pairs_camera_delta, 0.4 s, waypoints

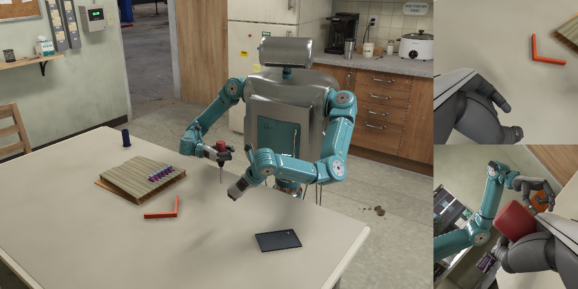R 79 31 1491, 99 -6 9, 11 47 -88, 0, tips 35 65 102, 20 39 66, 5 39 65. L 82 167 1326, 11 29 95, 77 -63 10, 14, tips 15 -26 124, 15 -68 125, 7 -44 74. Base. Camera 899, -3 -90 -43

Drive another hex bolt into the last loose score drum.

R: position x=-2 y=-1 z=+1 rotation rx=-0.1 ry=+0.0 rz=+0.3 thumb thumb_x=+0 thumb_y=+1 thumb_z=+0 index index_x=+1 index_y=+9 index_z=-8 middle middle_x=-1 middle_y=+8 middle_z=-8 | L: position x=-2 y=-1 z=+1 rotation rx=-0.1 ry=+0.2 rz=-0.2 grip=-1 thumb thumb_x=+0 thumb_y=+0 thumb_z=+0 index index_x=+0 index_y=+0 index_z=+0 middle middle_x=+0 middle_y=+0 middle_z=+0 | base forward=+7 left=+33 turn_left=+2.3
